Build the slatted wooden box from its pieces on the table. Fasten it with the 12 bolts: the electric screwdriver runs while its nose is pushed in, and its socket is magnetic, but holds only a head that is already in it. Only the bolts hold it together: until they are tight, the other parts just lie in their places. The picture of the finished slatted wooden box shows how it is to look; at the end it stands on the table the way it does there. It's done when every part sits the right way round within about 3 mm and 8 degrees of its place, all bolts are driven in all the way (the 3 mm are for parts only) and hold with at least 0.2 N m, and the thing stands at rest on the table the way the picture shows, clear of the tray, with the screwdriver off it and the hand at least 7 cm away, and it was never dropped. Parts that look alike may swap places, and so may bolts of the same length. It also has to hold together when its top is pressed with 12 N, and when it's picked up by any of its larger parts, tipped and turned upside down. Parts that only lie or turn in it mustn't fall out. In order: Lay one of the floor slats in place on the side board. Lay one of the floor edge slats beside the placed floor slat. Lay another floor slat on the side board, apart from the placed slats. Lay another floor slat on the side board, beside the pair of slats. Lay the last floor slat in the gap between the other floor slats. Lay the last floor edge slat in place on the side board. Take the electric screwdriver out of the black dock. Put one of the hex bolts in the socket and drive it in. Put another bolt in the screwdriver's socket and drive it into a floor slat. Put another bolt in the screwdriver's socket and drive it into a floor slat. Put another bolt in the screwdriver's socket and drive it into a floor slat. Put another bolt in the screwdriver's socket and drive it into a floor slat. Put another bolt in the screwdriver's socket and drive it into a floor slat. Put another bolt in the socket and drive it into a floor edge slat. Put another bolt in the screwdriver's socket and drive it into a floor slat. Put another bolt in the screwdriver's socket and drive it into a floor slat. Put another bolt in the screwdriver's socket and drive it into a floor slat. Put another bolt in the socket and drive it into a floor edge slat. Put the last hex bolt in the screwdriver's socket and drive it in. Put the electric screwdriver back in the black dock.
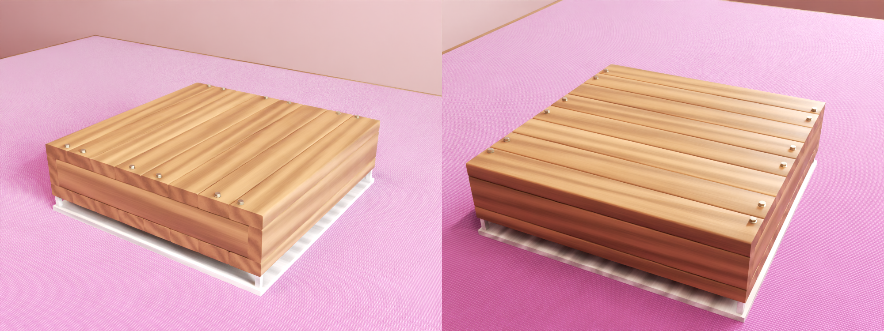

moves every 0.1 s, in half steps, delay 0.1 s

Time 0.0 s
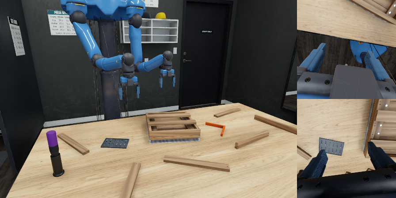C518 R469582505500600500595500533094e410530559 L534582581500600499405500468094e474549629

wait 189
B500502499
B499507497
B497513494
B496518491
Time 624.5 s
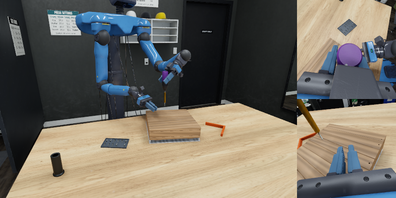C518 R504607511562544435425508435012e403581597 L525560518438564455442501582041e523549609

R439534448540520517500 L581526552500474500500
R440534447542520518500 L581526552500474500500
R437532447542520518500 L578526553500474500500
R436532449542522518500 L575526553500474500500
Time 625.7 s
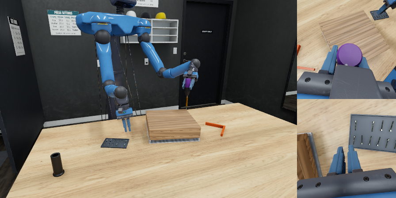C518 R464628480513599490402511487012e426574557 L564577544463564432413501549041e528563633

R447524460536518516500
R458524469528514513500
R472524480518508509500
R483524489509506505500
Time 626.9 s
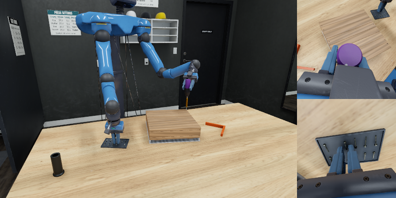C518 R452638471501598517400500502012e429560535 L564578544463564432413501549041e528563633

hold
hold
hold
hold
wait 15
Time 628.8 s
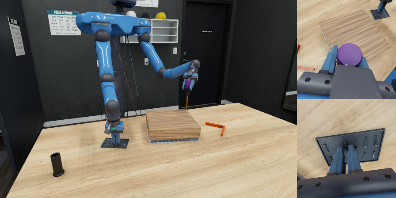C518 R452638471501598517400500502012e429560535 L564578544463564432413501549041e528563633

hold
hold
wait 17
R499500502
R499502502 L500500500
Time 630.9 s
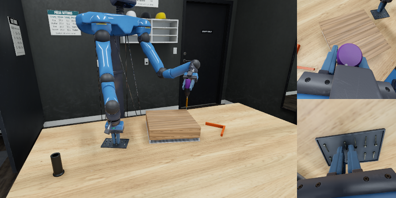C518 R452638471501598517400500502012e429560535 L564578544463564432413501549041e528563633

R500506500 L500504500
R500508500 L499506502
R502510501 L499504502
R502510501 L499502502
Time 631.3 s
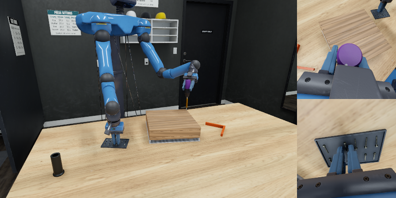C518 R452640471501598517400500502012e429560534 L564579544463564433413501549041e528564633

R499506502 L500502500
hold
hold
hold
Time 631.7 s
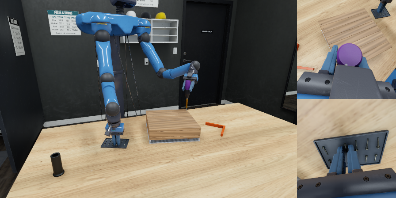C518 R452641471501598517400500502012e429560534 L564580544463564433413501549041e528564633

hold
hold
hold
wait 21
R500500500500500500497 L499498502
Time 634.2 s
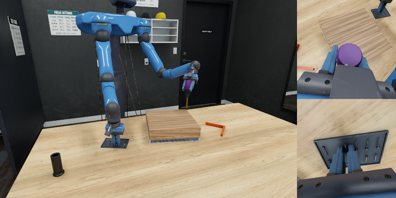C518 R452641471501598517400500502012e429560534 L564580543463564433413501549041e528564633

L499504502
L499510502
R500502500500500500497 L499512502
L500510500500498500500
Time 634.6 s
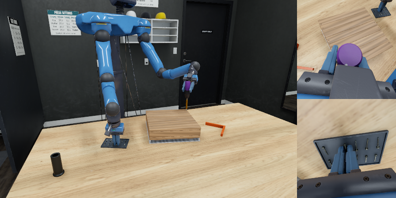C518 R452641471501598517400500502003e429559534 L564582544463564432413501549041e527564634

L500508500
L500506500
R500500500500500500497 L500506500
L500508500
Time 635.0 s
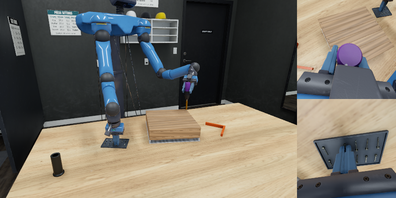C518 R452641471501599517400500502002e429559534 L564583544464564432412501548041e527564634

L500510500
R500500500500500500505 L500510500
R500492500 L500510500
R500480500
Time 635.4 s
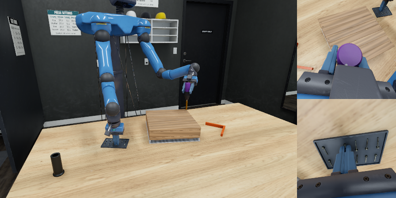C518 R452640471501599517400500502002e429560534 L564584544464564432412501548041e527564634

R500464503
R500456503
R502462501 L500510500
R500476500
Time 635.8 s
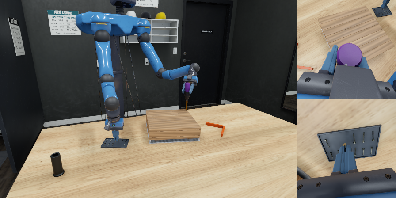C518 R452631472501599517400500502002e428562537 L564584544464564432412501548041e527565634

R500490500
L498510499
R501500498
hold
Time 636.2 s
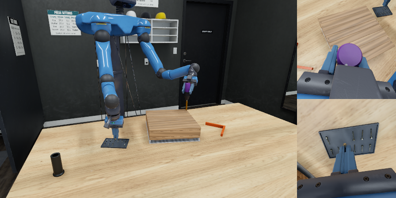C518 R452631471501599517400500502002e428562537 L564584544464564432412501548041e527565634

hold
hold
hold
hold
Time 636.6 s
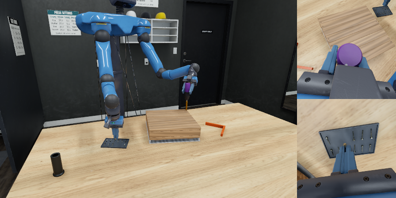C518 R452631471501599517400500502002e428562537 L564584544464564432412501548041e527565634

hold
L500508500
hold
hold
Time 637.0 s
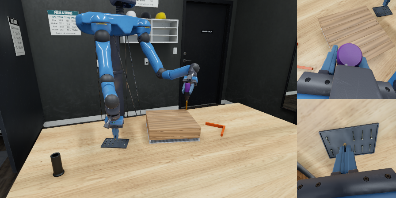C518 R452631471501599517400500502002e428562537 L564584544464564432412501548041e527565634

hold
hold
hold
hold
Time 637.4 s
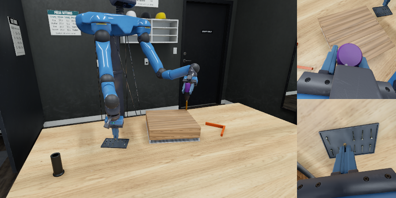C518 R452631471501599517400500502002e428562537 L564585544464564432412501548041e527565634

hold
hold
hold
hold
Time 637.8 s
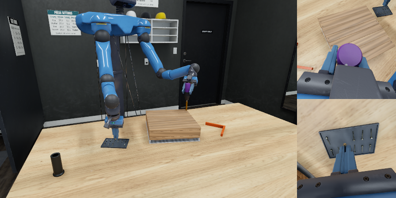C518 R452631471501599517400500502002e428562537 L564585544464564432412501548041e527565634

hold
hold
hold
hold
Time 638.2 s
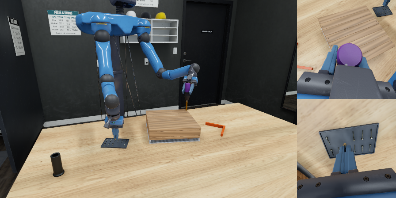C518 R452631471501599517400500502002e428562537 L564585544464564432412501548041e527565634

hold
hold
hold
hold
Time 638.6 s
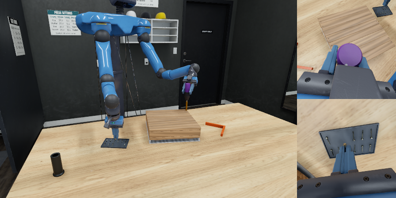C518 R452631471501599517400500502002e428562537 L564585544464564432412501548041e527565634

hold
hold
hold
hold
